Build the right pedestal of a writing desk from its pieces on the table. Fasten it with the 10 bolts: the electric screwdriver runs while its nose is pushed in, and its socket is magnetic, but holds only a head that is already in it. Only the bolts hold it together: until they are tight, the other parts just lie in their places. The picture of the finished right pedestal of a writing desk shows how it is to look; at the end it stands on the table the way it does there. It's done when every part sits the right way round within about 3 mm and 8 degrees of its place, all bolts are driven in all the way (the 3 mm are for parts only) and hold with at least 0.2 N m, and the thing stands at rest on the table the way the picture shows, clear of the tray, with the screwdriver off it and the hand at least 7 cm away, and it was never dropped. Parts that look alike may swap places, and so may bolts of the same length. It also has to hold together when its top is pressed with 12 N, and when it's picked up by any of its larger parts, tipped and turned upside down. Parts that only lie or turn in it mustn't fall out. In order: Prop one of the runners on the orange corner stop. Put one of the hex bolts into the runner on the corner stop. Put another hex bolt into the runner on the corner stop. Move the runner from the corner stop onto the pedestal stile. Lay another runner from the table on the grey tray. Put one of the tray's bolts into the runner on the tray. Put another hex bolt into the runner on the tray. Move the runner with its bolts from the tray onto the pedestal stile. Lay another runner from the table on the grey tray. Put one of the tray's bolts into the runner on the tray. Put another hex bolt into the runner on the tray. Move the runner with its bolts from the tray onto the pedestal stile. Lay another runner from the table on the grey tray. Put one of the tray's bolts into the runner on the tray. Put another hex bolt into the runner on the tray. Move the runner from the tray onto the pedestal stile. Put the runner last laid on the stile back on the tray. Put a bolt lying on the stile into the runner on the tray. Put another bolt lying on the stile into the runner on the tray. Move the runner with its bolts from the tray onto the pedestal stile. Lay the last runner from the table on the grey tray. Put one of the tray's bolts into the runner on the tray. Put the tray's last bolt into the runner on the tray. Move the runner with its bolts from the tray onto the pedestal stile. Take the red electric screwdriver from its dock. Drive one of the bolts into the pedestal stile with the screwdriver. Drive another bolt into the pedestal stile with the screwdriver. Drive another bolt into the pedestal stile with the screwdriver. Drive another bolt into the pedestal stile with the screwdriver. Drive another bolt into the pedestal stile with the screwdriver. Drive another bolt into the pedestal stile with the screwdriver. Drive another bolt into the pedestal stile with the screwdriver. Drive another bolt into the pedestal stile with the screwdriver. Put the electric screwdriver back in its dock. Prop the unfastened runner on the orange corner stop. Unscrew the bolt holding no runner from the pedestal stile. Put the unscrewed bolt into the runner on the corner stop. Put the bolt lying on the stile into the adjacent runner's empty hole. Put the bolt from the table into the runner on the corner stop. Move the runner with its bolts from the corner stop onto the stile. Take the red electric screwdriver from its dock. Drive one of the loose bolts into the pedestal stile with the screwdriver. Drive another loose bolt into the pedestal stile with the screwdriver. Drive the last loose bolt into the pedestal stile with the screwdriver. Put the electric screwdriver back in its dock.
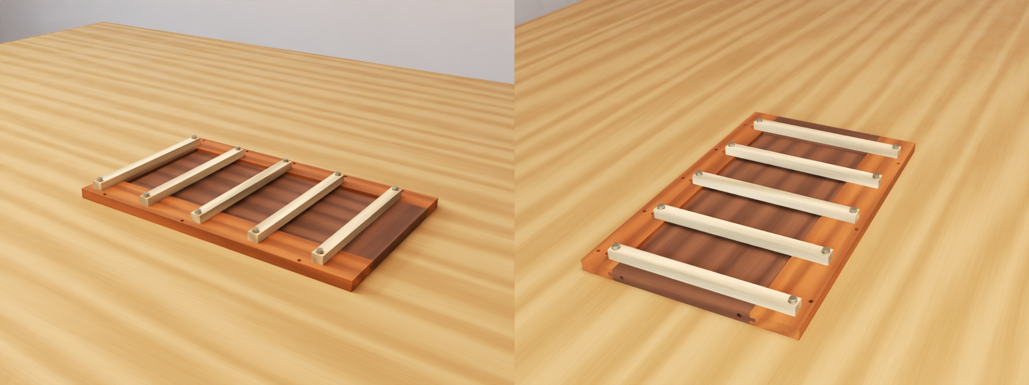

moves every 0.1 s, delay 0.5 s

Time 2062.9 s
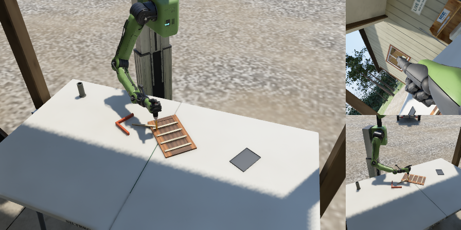C540 R493744564598486483481490402000t565595580i523535561m505531557r489530555e419734657

hold
hold
hold
hold
hold
